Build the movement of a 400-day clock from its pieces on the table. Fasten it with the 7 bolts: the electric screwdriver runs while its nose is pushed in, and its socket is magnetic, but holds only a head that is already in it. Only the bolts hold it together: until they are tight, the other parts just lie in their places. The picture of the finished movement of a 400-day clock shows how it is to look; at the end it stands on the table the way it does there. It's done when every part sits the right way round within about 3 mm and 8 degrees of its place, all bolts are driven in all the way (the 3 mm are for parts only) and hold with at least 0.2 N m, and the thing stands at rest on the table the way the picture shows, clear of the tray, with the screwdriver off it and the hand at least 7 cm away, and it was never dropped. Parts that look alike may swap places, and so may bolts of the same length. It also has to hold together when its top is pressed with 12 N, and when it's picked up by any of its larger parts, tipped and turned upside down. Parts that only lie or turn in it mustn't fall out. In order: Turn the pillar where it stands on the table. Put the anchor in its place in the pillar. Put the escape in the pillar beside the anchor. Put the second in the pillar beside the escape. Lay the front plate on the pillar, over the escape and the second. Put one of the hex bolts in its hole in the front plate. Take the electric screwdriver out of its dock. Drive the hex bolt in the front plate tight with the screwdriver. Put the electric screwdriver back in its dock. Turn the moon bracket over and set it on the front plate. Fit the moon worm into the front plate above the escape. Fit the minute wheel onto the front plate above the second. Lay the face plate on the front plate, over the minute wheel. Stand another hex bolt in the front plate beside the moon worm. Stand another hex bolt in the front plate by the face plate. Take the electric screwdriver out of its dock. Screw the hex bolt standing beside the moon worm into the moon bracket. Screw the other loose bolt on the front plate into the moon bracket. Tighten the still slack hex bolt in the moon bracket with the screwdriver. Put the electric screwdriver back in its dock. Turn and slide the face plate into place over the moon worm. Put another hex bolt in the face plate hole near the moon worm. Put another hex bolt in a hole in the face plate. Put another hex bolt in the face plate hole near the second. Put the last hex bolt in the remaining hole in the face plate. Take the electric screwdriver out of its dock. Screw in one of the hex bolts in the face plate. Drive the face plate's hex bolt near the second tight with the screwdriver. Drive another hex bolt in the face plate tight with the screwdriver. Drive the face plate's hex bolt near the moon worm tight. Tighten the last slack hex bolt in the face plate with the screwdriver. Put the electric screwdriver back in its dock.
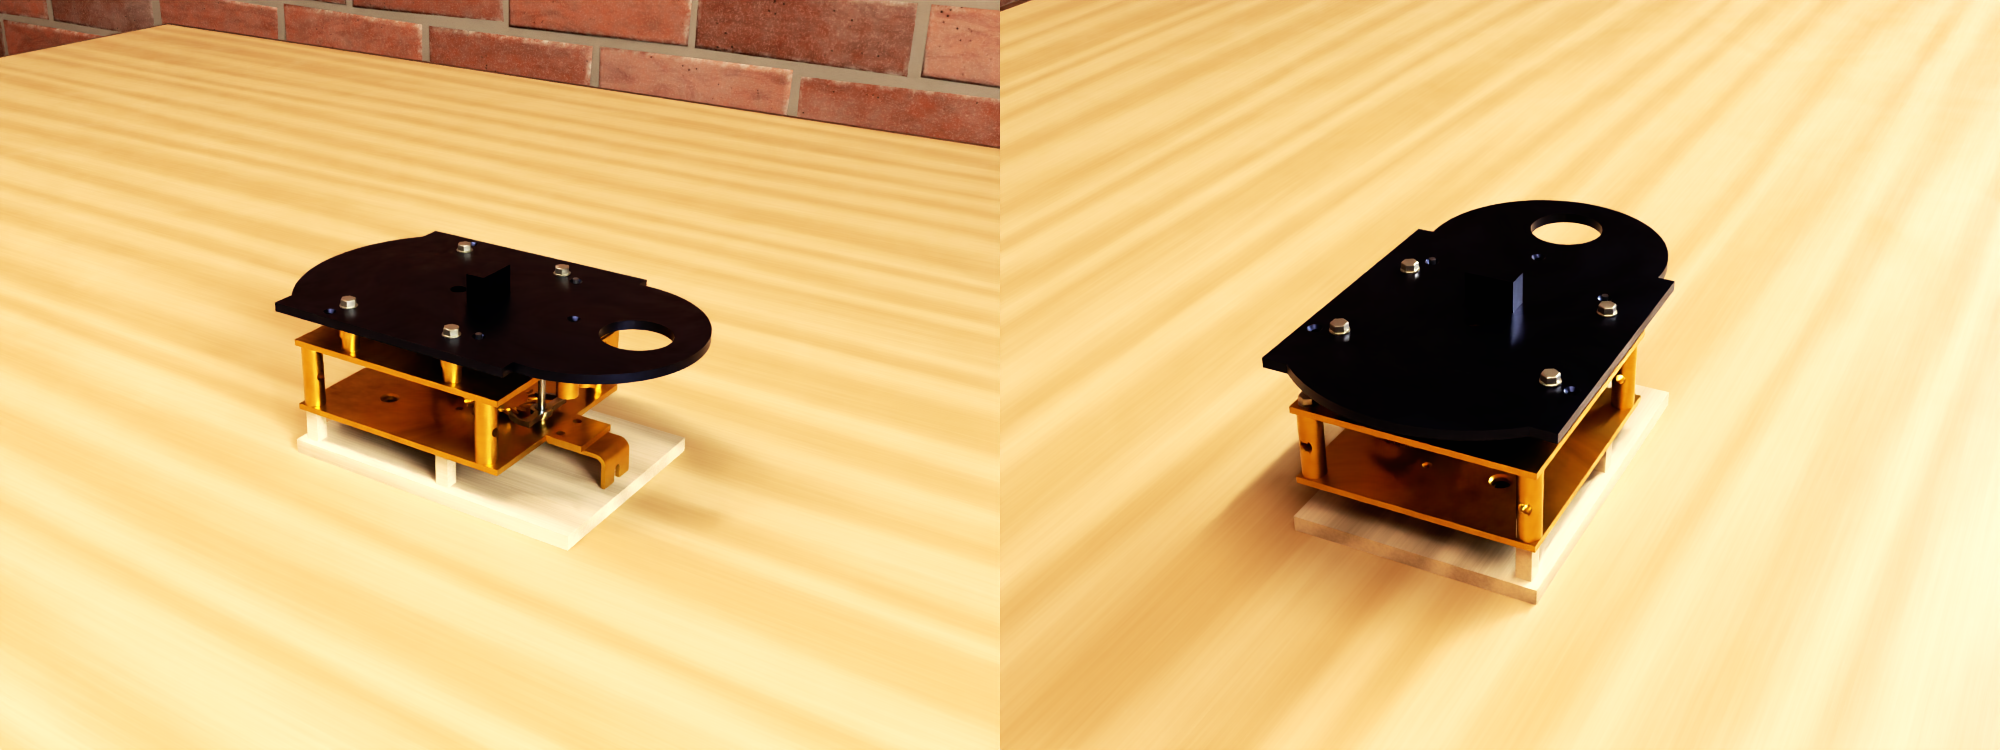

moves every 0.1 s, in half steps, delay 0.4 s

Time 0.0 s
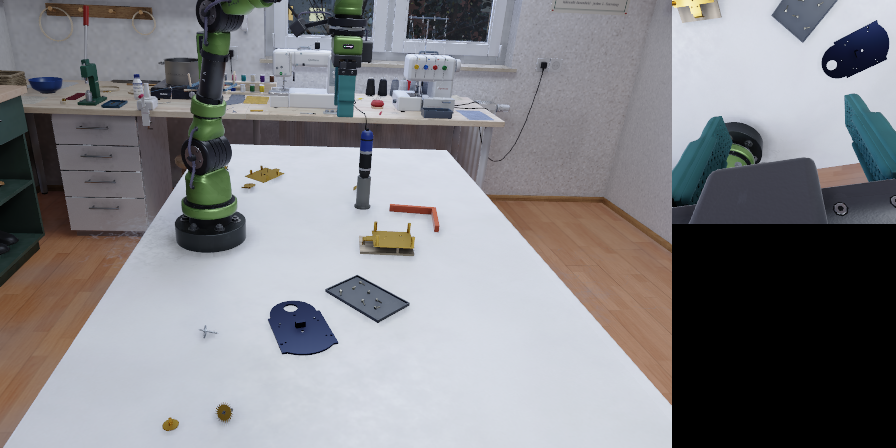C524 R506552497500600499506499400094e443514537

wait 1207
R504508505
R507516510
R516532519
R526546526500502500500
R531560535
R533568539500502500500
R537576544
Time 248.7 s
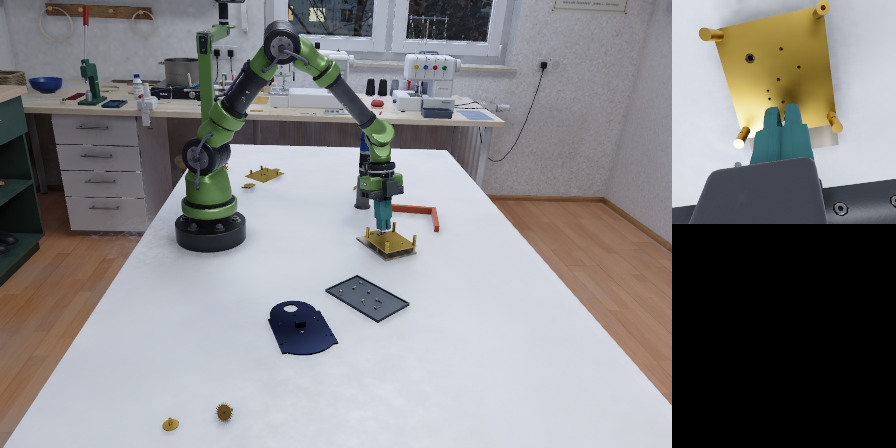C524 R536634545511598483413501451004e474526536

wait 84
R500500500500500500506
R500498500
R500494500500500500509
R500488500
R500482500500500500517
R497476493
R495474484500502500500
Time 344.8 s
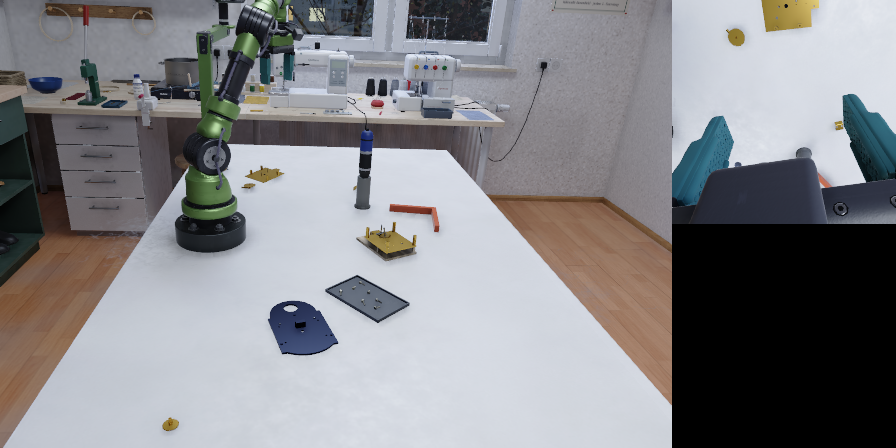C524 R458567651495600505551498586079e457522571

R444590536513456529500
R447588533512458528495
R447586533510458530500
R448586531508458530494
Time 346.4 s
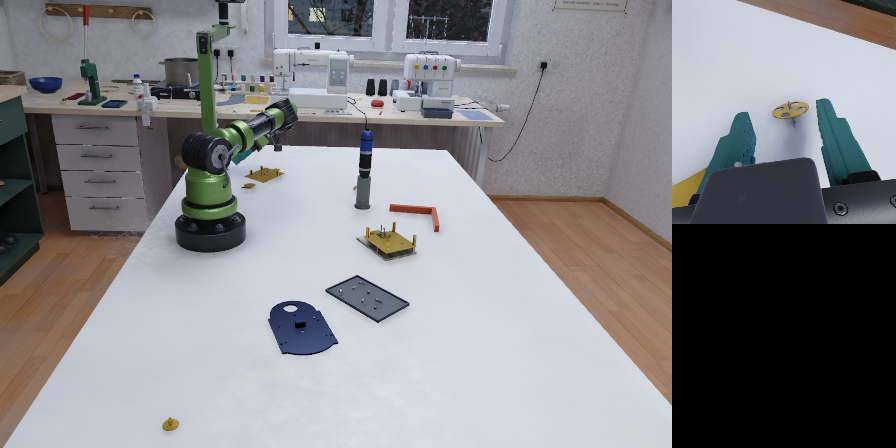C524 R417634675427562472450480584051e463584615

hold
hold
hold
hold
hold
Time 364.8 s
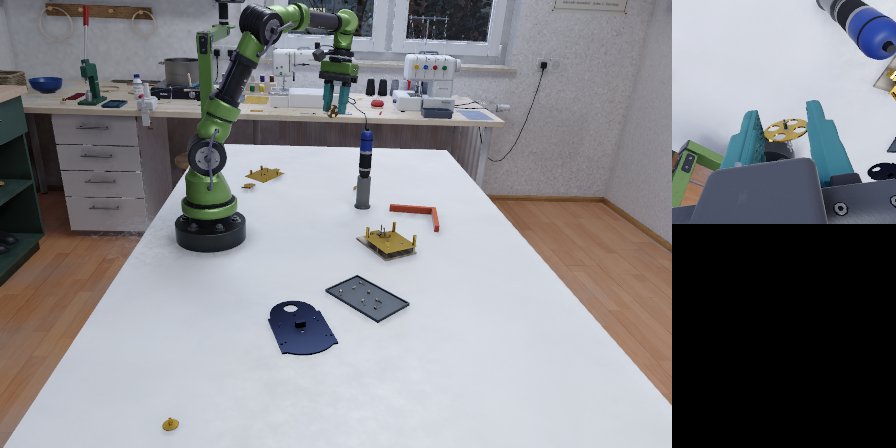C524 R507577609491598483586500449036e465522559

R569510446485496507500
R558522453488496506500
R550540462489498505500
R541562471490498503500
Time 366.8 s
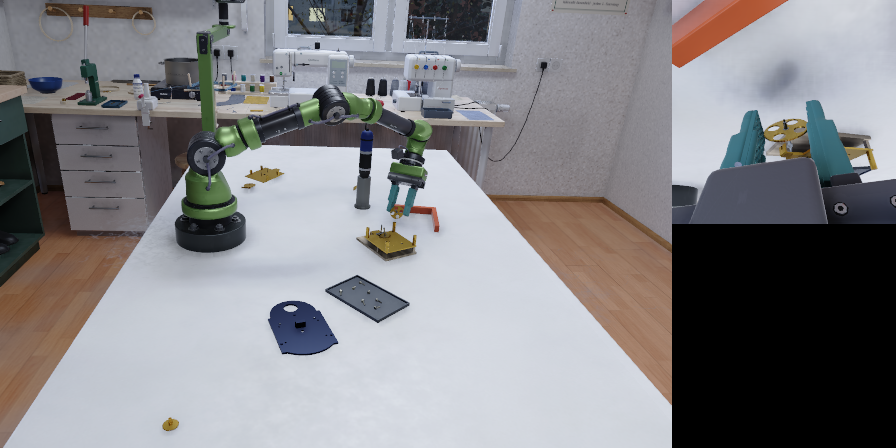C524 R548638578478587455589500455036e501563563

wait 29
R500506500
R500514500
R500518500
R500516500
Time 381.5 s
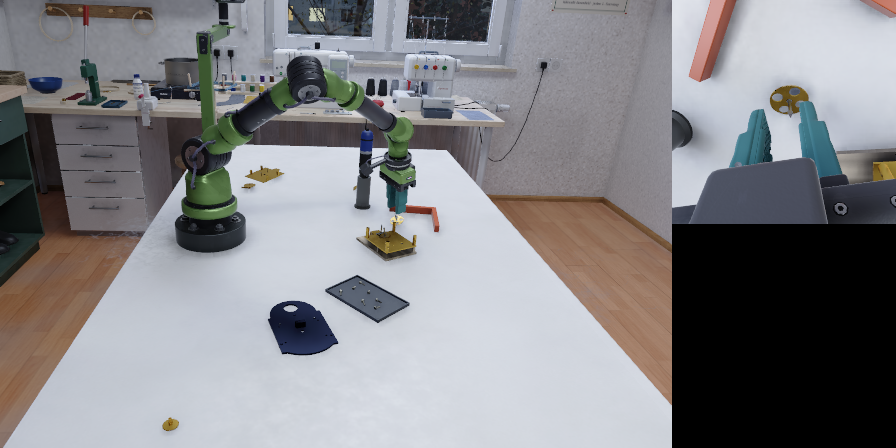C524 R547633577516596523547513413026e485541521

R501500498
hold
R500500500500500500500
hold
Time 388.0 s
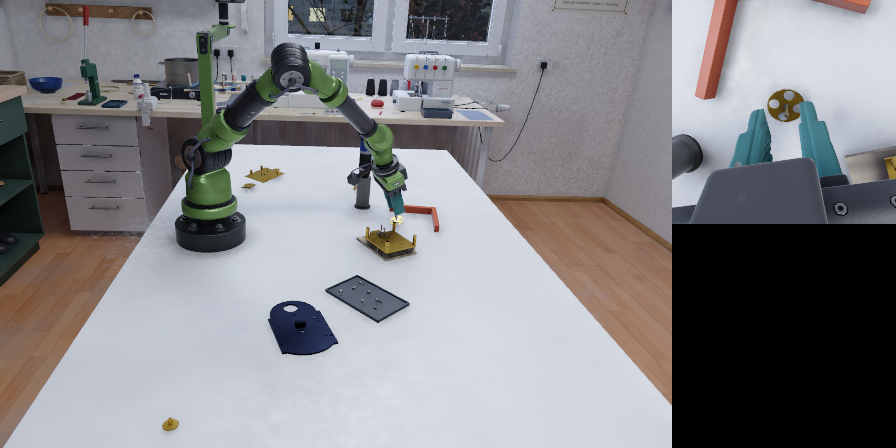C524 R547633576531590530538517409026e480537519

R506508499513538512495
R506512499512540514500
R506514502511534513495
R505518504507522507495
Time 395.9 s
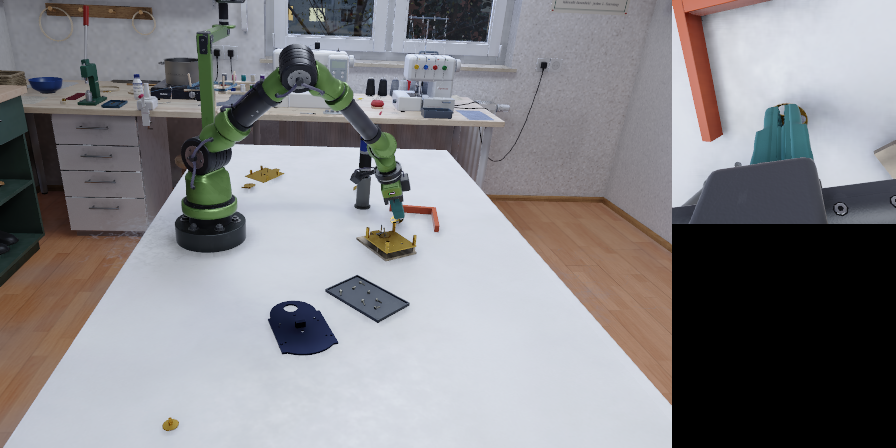C524 R549637577531591529499531405003e482537523

R483464428492544519500
R480482422492550521500
R479494413491554523500e484490501
R476500411494556525500
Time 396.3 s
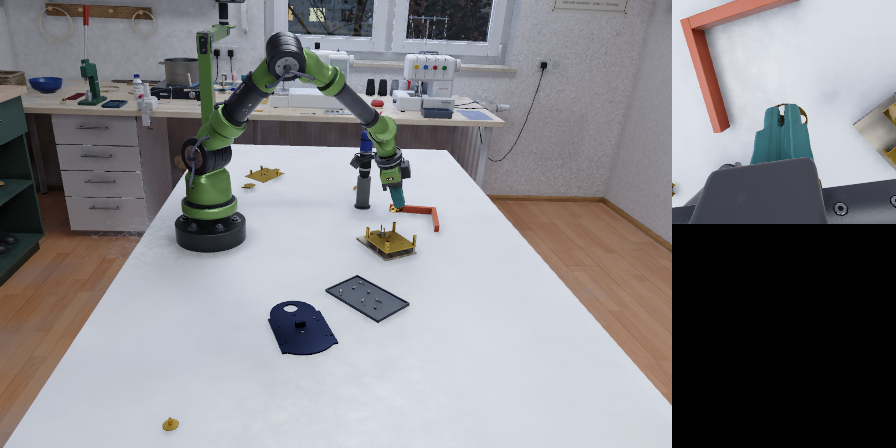C524 R547625570529593521483526405003e473529525

R476504411497556525500
R475512418498552523500
R477520429500546520500
R484530451501532516500
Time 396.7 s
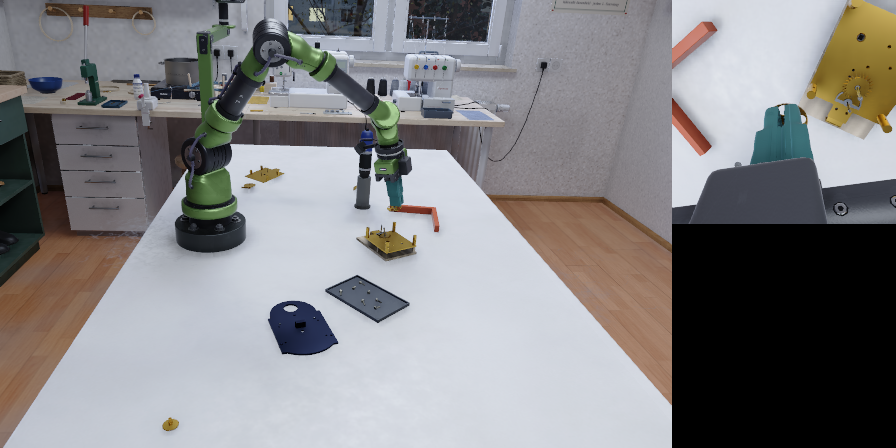C524 R543621552519598505444515418003e469526525

R491536471500520510500
R498534486
R501528496
R502518501
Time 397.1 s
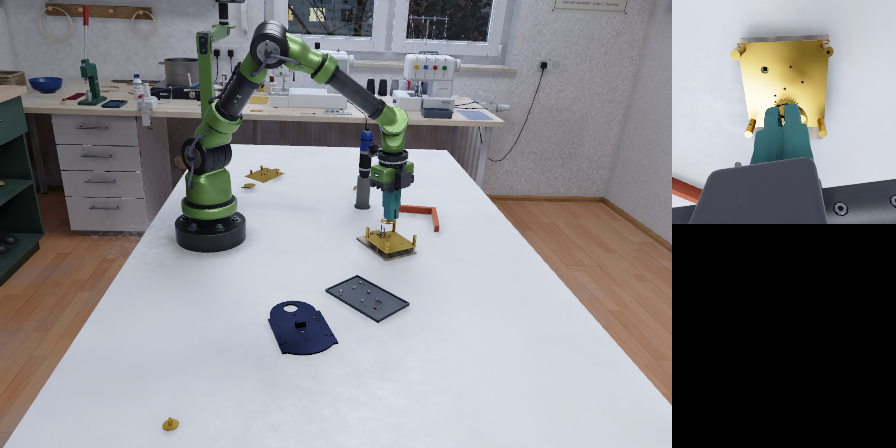C524 R538624536503600501417504445003e471528522

R502512501
hold
hold
hold
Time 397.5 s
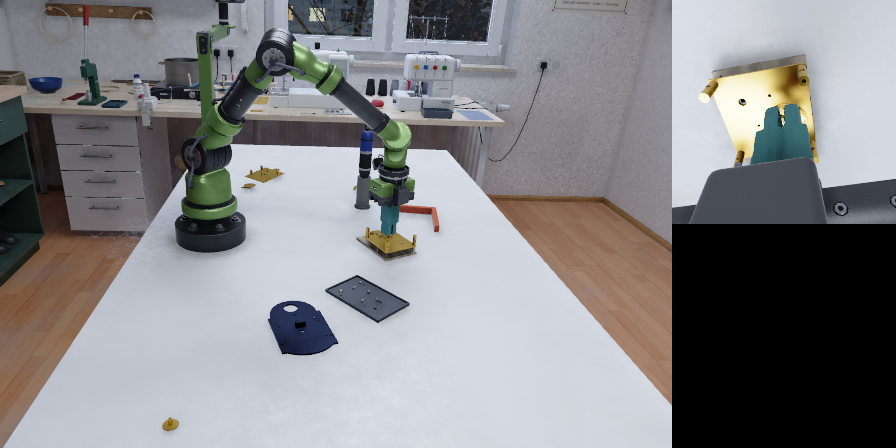C524 R537631533500600501414501449003e474530521

hold
hold
hold
hold
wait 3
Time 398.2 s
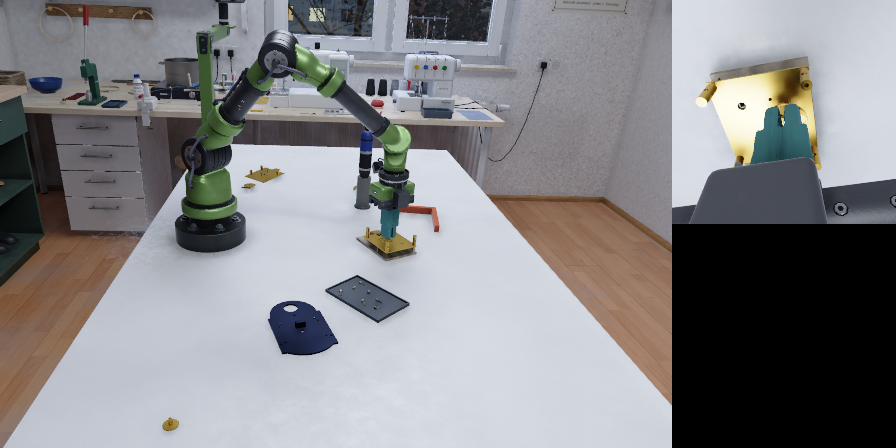C524 R537632533500600501414501449003e474531521

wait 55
R500504500
R500506500498502499500
hold
Re501498508
hold
hold
hold
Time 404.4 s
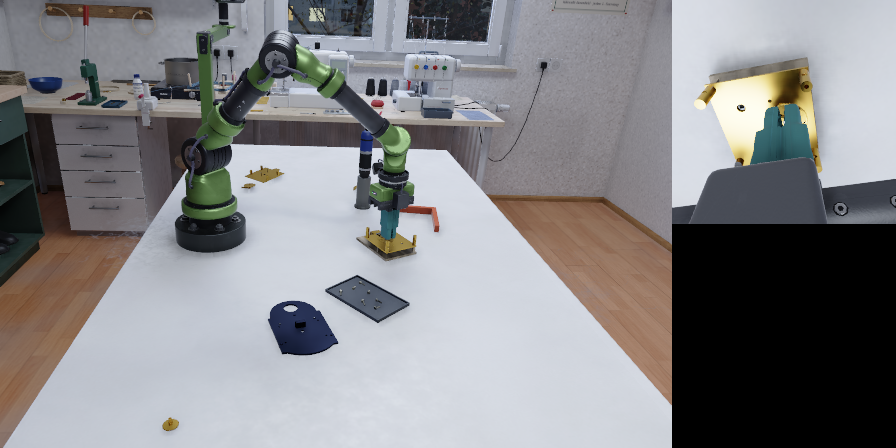C524 R537633533501600500413501450003e475531522

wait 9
R500502500
R500504500
R500506500e503498510
hold
hold
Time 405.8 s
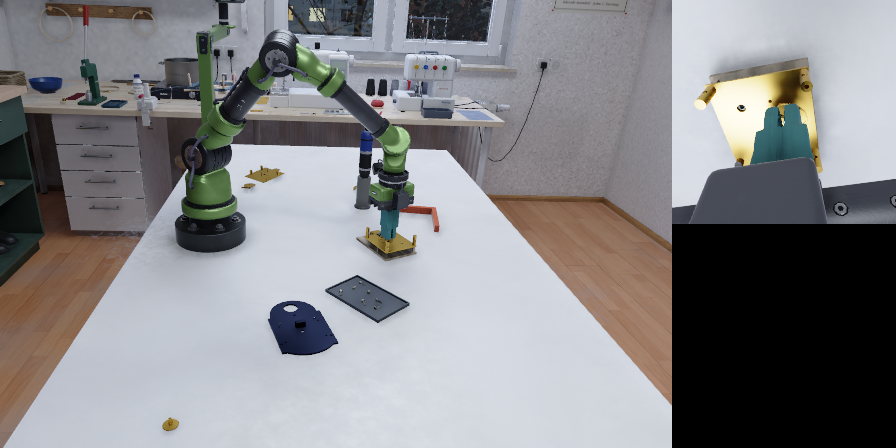C524 R537633533501600500413501450003e475530522

hold
hold
hold
hold
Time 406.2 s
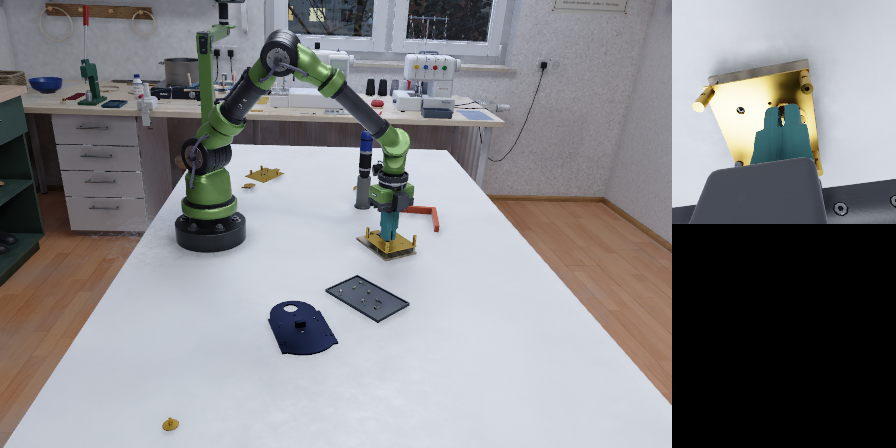C524 R537634533501600500413501450003e475530524

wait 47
R500500500500500503500
R502500501500500507500
R502502501500500510500
R502502501499500512500
R502500501499500514500
R502500501499500514500
R503502500498500516500
R503502500498500516500
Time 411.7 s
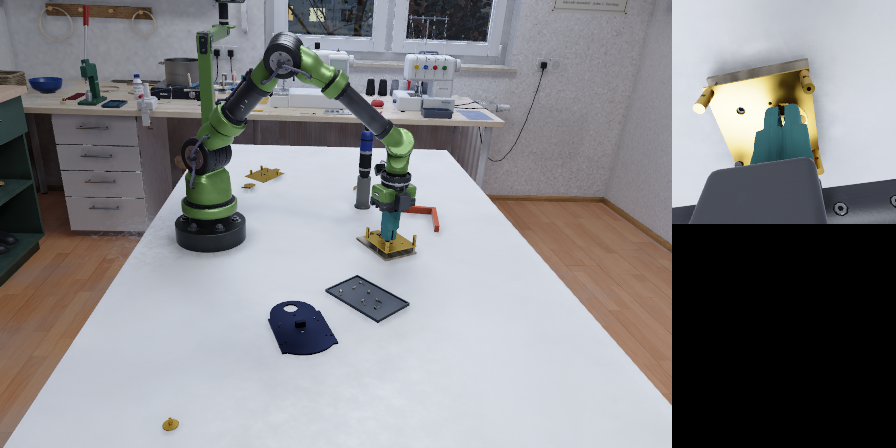C524 R538634533495600500413496450003e478533524

R503502500498500516500
R503502500498500516500
R503502500497500515500
R501502498498500513500
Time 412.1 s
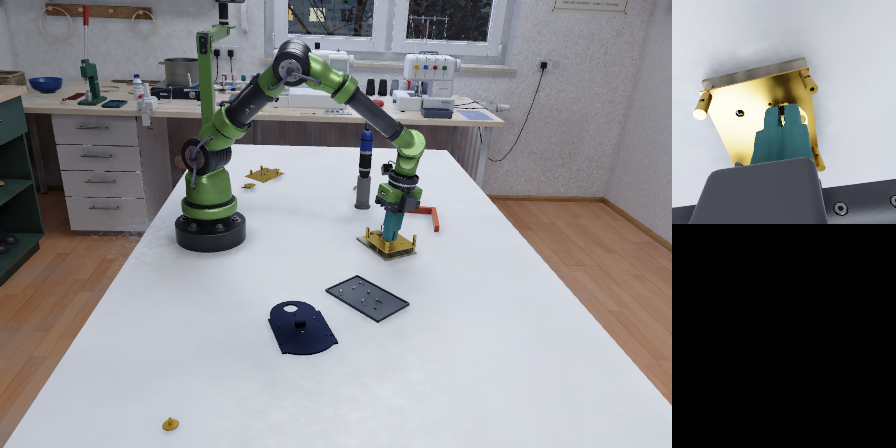C524 R538634533484599499415485450003e483537525

R501502498499500512500
R500502500499500509500
R500502500498500506500
hold
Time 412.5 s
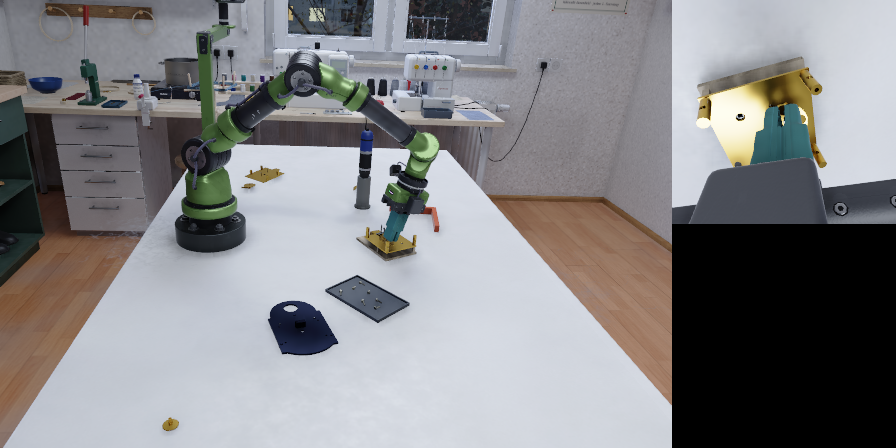C524 R539634533472596497417475451003e488542526

hold
hold
hold
hold
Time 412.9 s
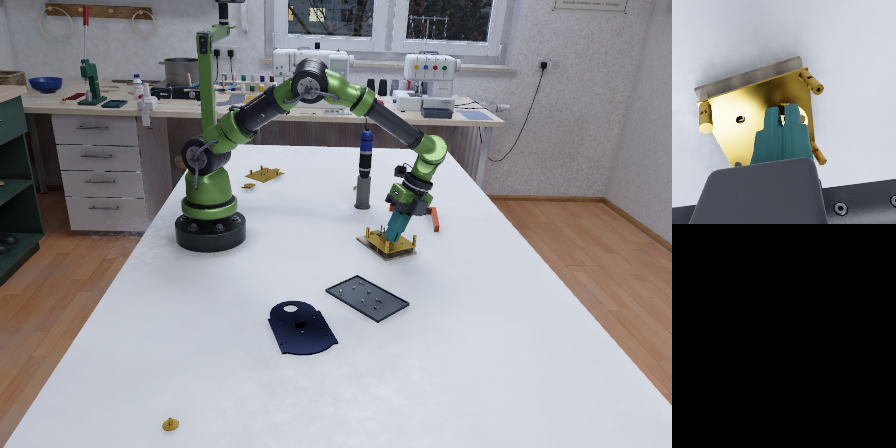C524 R539634533466594497419469451003e490544527

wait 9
R500502500500500500515
R500502500500500500504
hold
hold
hold
hold
R500498500500500500507
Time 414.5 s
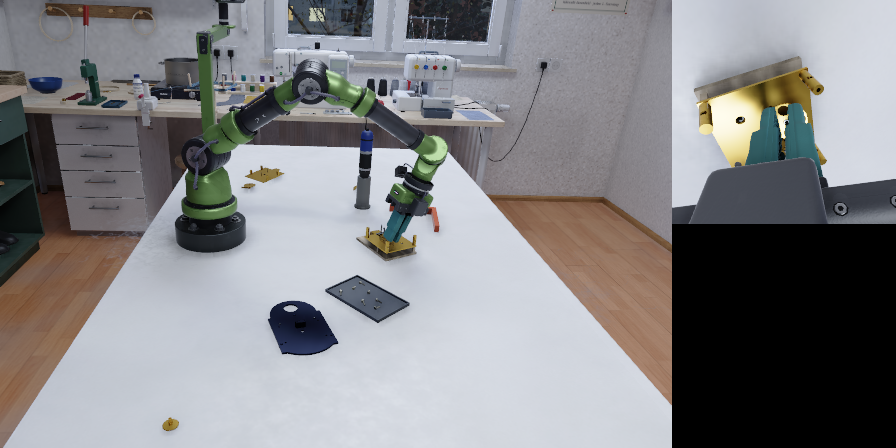C524 R539635533466594497419469451018e490544527

hold
R500500500
hold
hold
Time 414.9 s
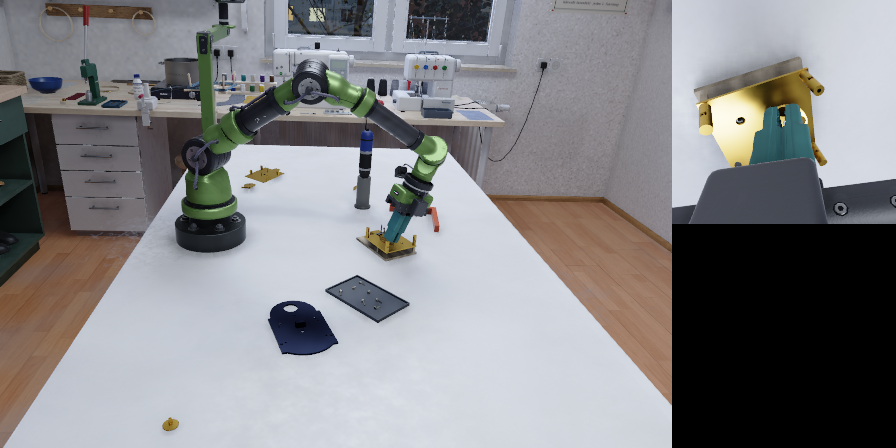C524 R539635533466594497419469451004e490544527

hold
hold
hold
hold
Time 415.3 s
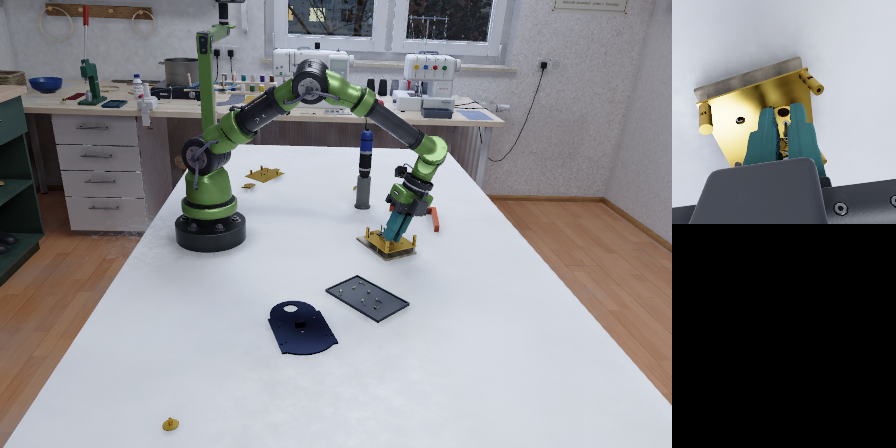C524 R539635533466594497419469451011e490544527

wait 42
R500500500500500500506
R502494501
R504486501500500500512
R507482500
R507484500
R504490501
R500496500
hold
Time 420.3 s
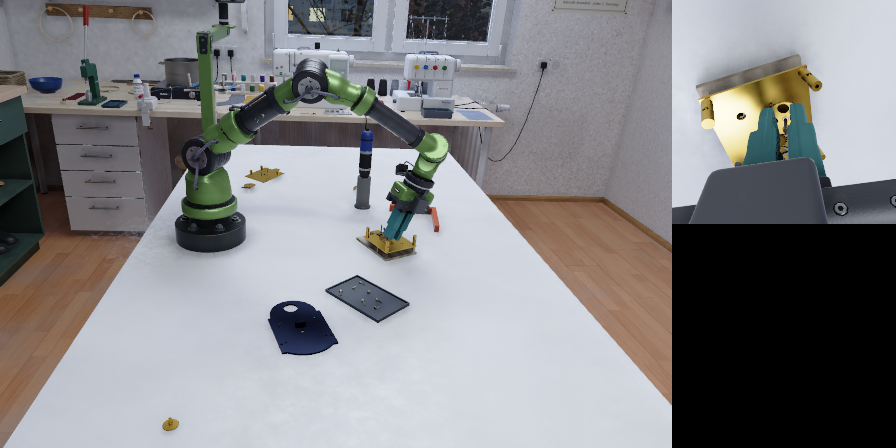C524 R540632533466594497419469451022e490544528

hold
hold
hold
hold
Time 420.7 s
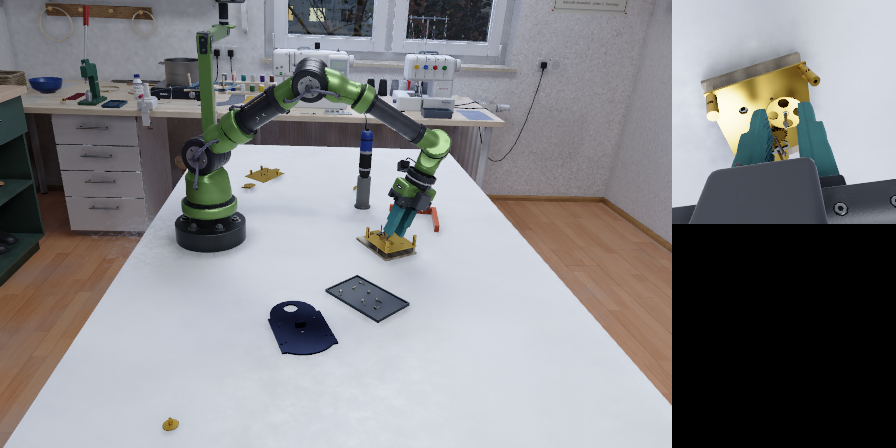C524 R540631533466594497419469451023e490543528

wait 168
R498488506498498489500
R494468515496494472500
R492466521492492460500
R492484524491492454500
R493506527492492453500
R492522529494492454500
R494520523496492465500
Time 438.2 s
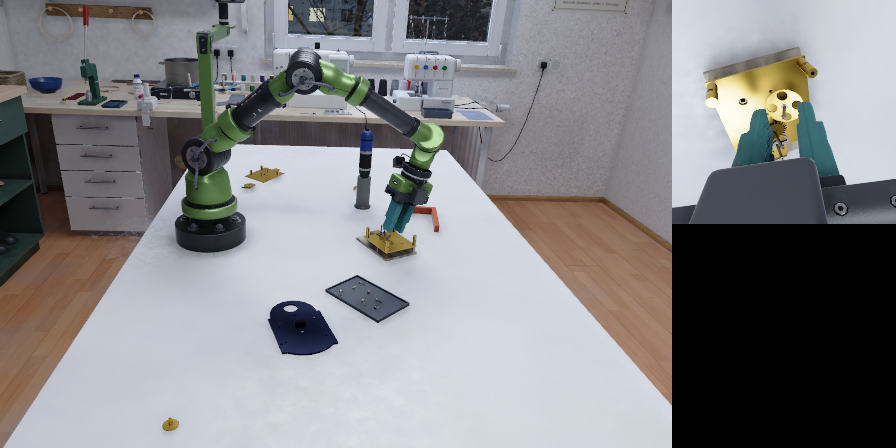C524 R539628535476597495417476449023e485537529

R496508512500496483500
hold
R501500498500500500500
hold
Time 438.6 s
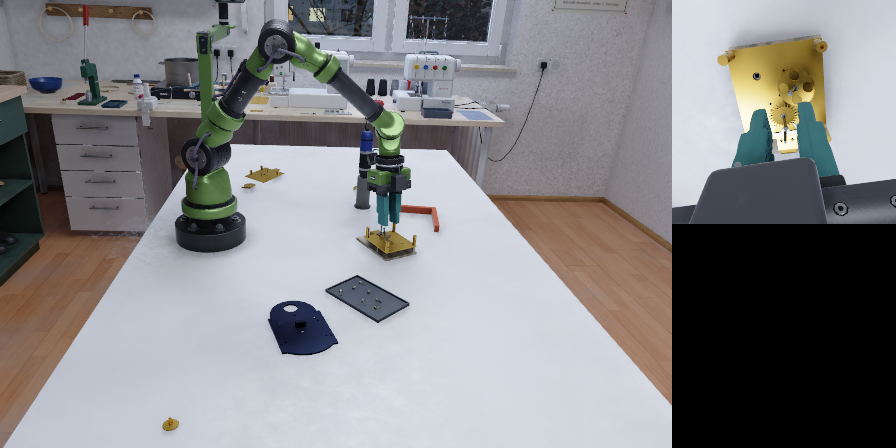C524 R537629541514598488417505444023e469524534

hold
hold
hold
hold
hold
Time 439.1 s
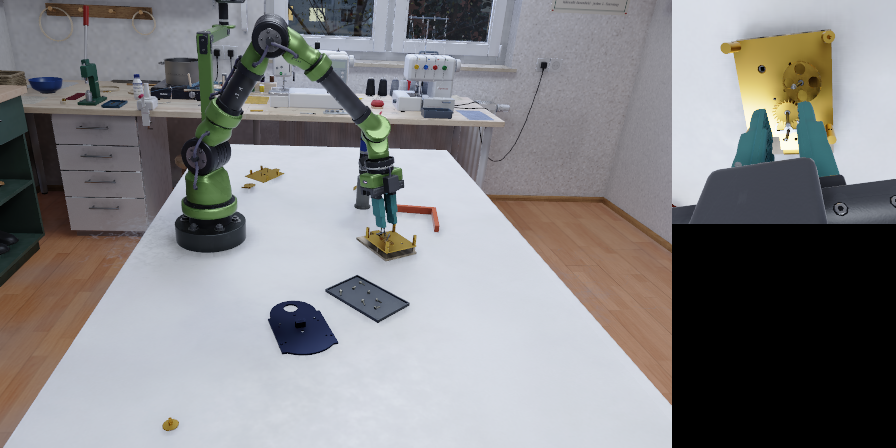C524 R537629542518598488418509444023e469523535

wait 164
R499502502500500500495
R499510502498500499500
R499516502497500498495
R499518502497502498495
R500514500
R500508500500500500500
R500502500500500500504
hold
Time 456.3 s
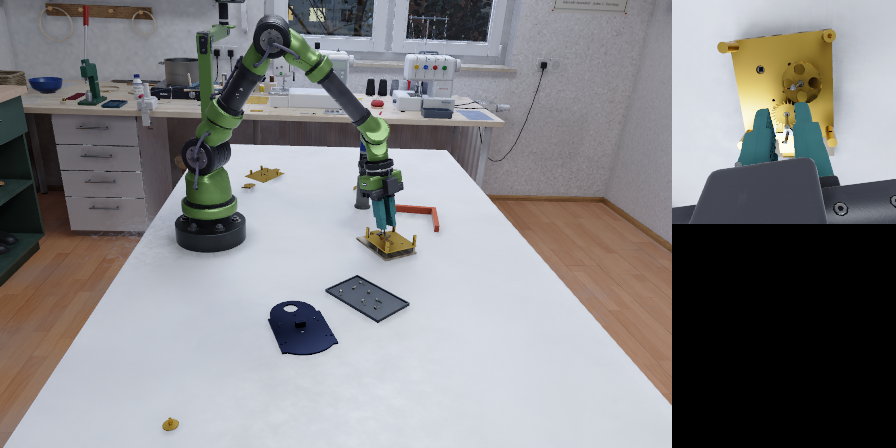C524 R537632542519597487418509444018e470524536

R500500500500500500497
hold
R500500500500500500497
hold
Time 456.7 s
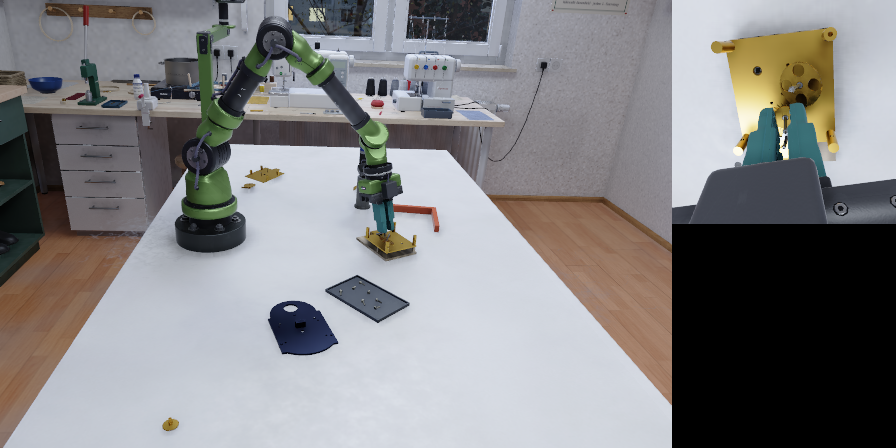C524 R537633542519597486418509444012e471524536

hold
hold
R500500500500498500497
Re500502490
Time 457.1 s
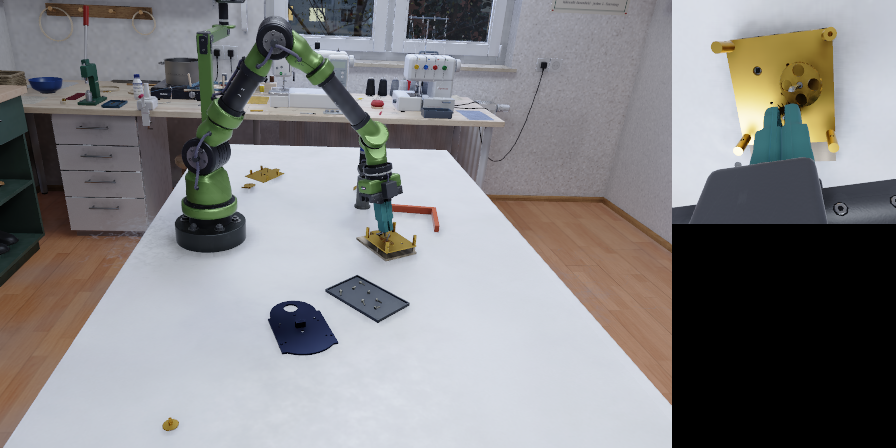C524 R537633542519597486418509444003e471524536

hold
R500500500500502500504
hold
hold
hold
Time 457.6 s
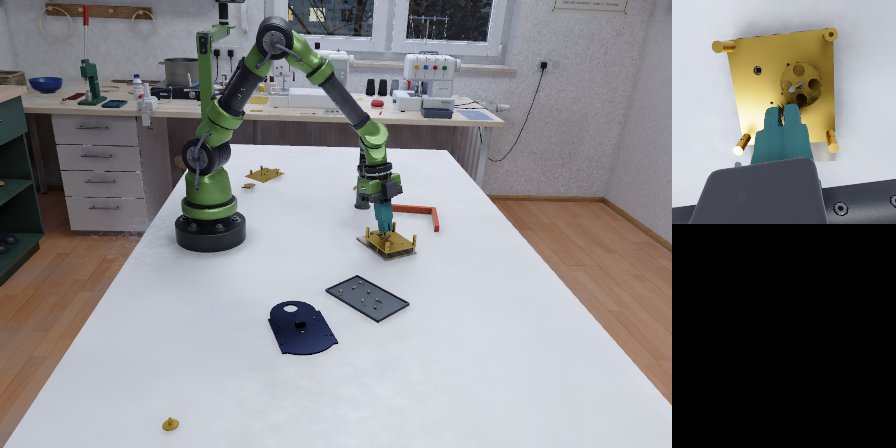C524 R537633542520597487418509443003e471525535

hold
hold
hold
hold
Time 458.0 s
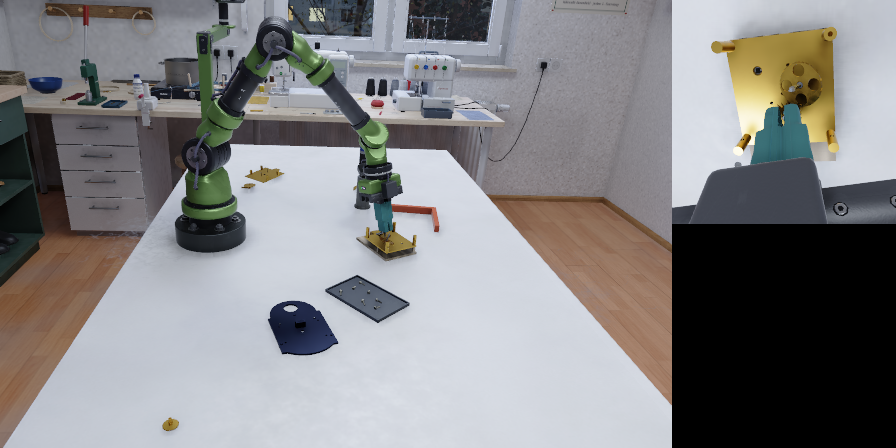C524 R537633542519597486418509444003e471525535

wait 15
R500500500502500501500
R502500501503500502500
R503500500503500507500
R503500500505500511500
R503502500505500514500
R501502498507500515500
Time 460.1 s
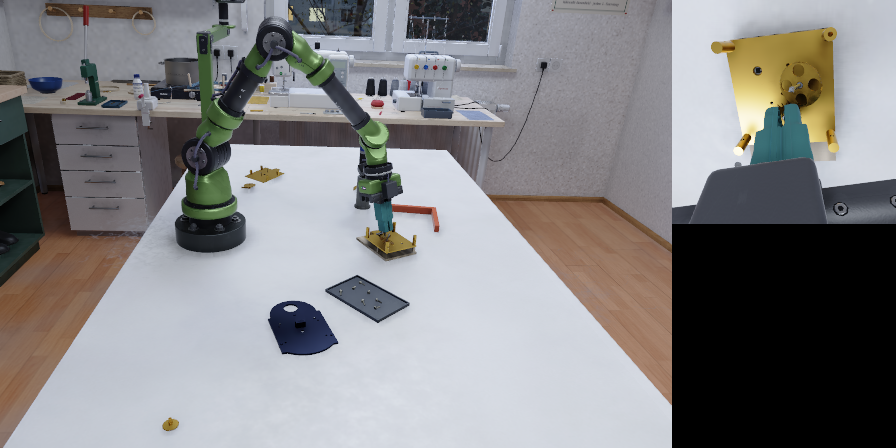C524 R537633542519597487417509444003e471525534

R501500498507502515500
R501502498507502515500
R503502500505500514500
hold
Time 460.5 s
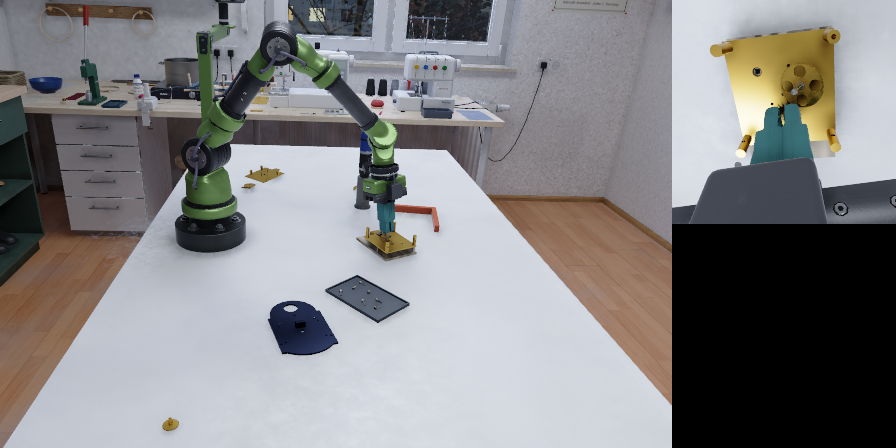C524 R538633542509599491417503444003e474527531

R500500500500500503500
hold
hold
hold
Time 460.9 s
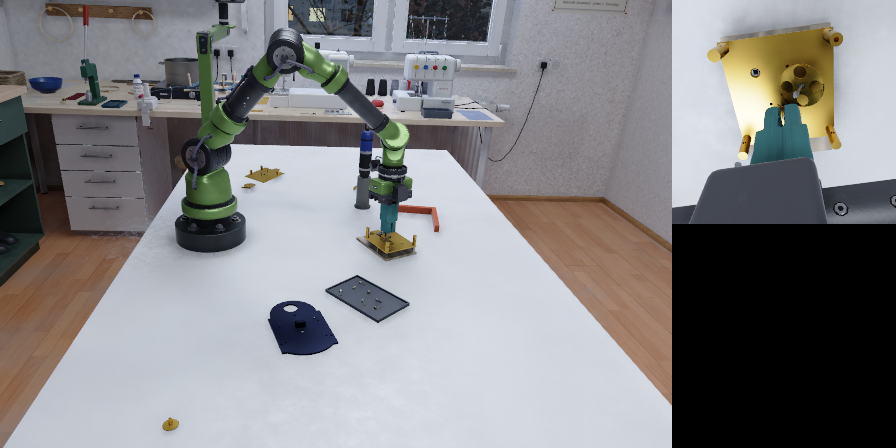C524 R538633542500600495417497445003e477530529

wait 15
R500502500501500498500
R500502500501498496500
R498502499501498491500
R497502500501498486500
R496502499500500483500
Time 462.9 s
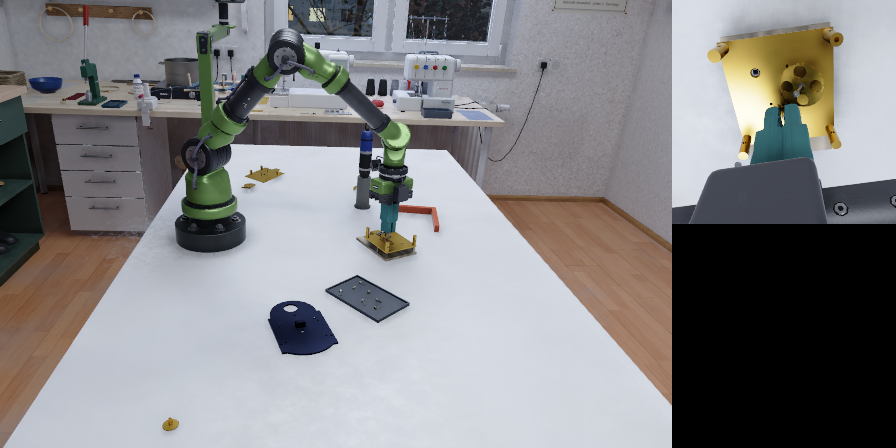C524 R538633542500600495416497445003e477530529

R497502500499500484500
R498502499499500487500
R498502499499498492500
R498502499499500494500
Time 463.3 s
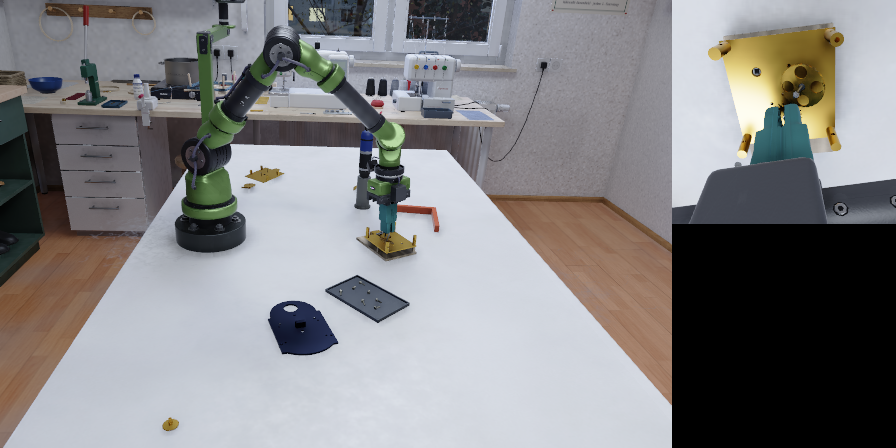C524 R538633542509600496417505444003e473527529

hold
hold
hold
hold
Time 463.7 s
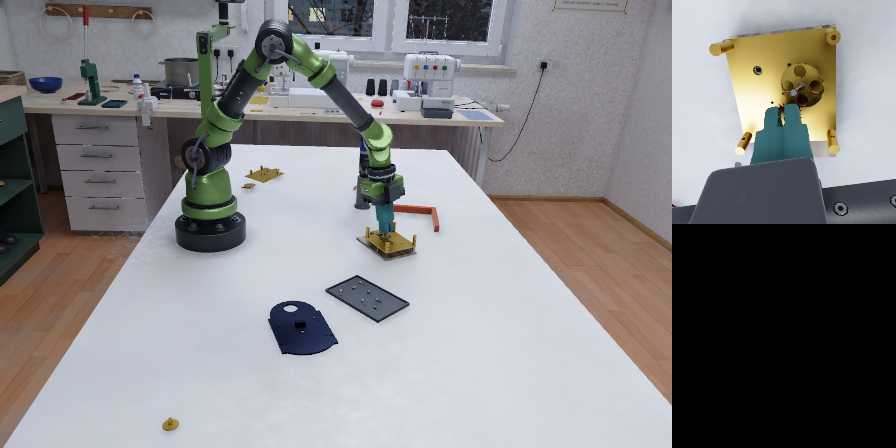C524 R537633542517598495418512444003e471525531

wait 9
R500502500499500502514
R500502500499500502504
hold
hold
hold
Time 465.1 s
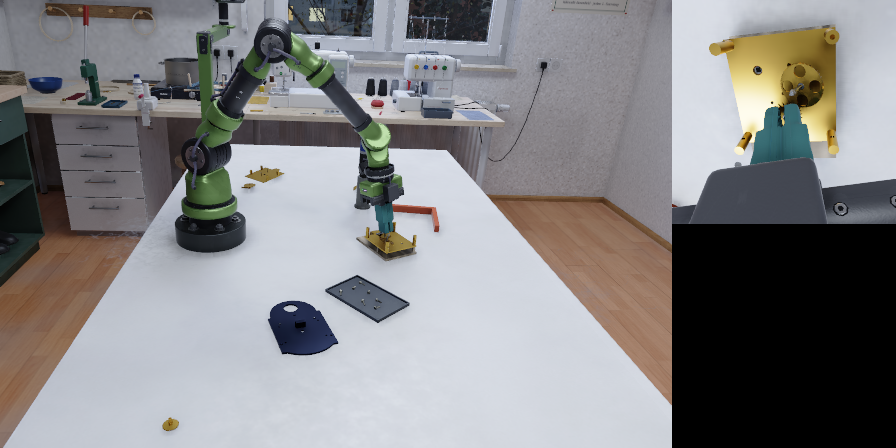C524 R537633542518598495418512444003e471525531

hold
R500500500500498500506
hold
hold
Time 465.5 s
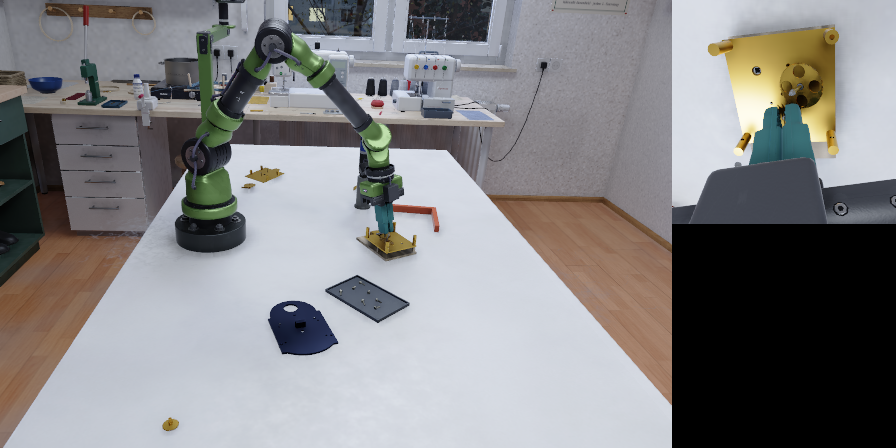C524 R537634542517598495418511444004e471525531

hold
hold
hold
hold
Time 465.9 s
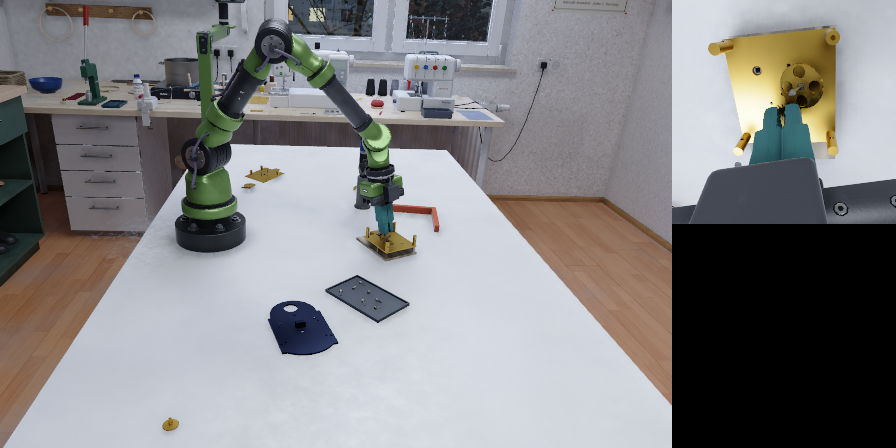C524 R537634542517598495418511443004e471525531

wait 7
R500500500500500500507
R500494500
R499486502500500500513
R499482502
R497482500
R497488500
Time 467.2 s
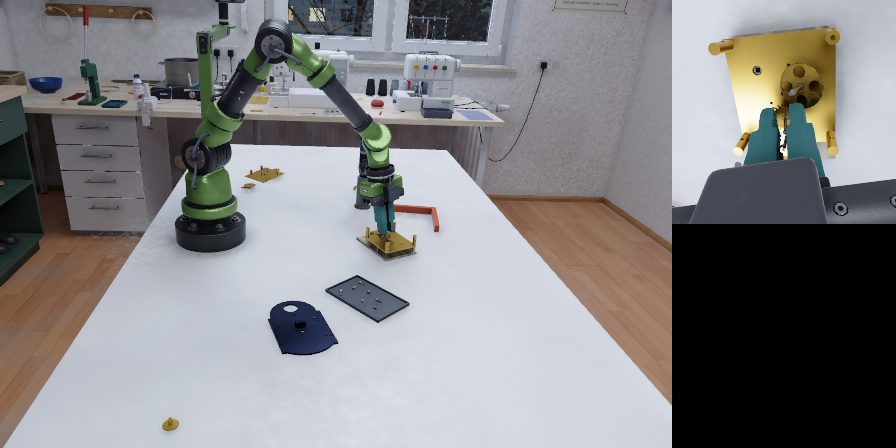C524 R537633542517598495418511443010e471525531

hold
hold
hold
hold
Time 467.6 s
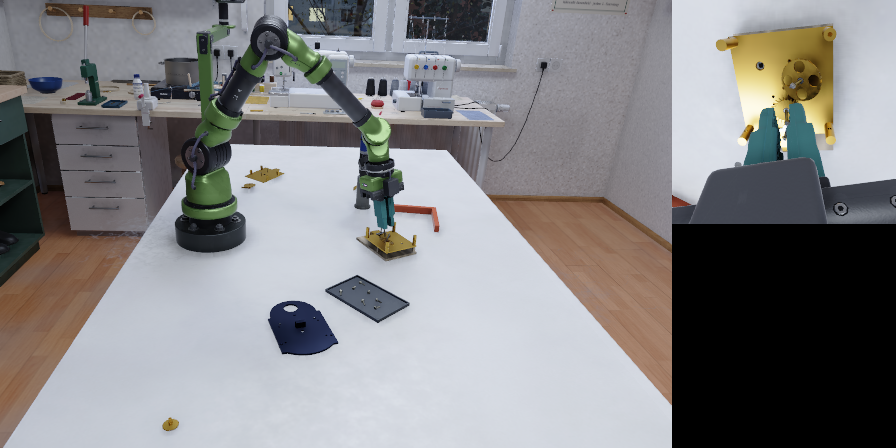C524 R537630542517598495418511443013e468524531

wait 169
R503502500498502499495
R506508499495504494500
R506514499495504494495
R503516500497502498495
R501514498
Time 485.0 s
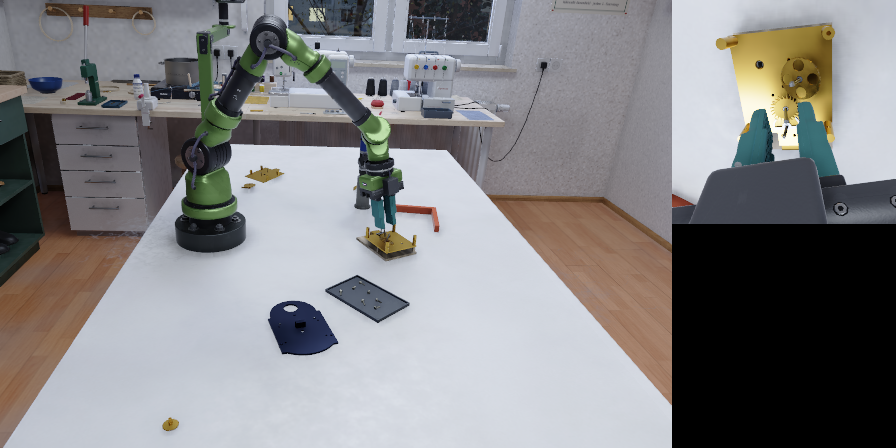C524 R537630542518598494418511444023e468524531

hold
hold
hold
R500500500500500500496
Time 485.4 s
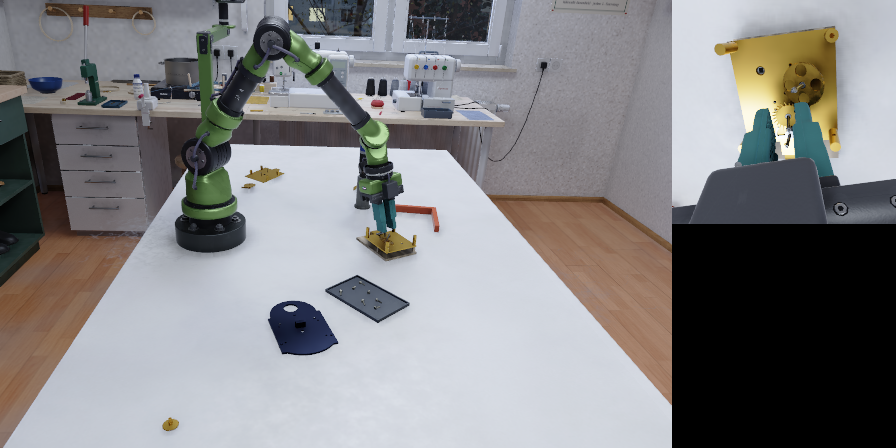C524 R537633542520598491417512445018e470525533

hold
R500500500500500500497
hold
R500500500500500500497
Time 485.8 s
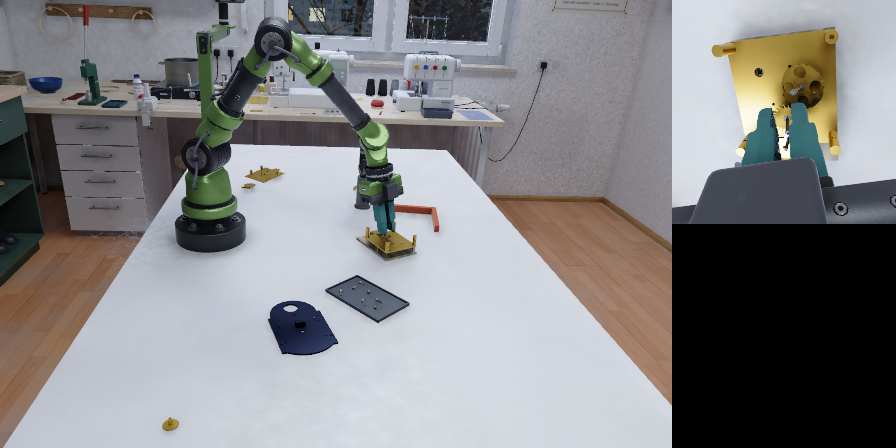C524 R537633542520598491417512445009e470525533

hold
hold
R500500500500500500504
hold
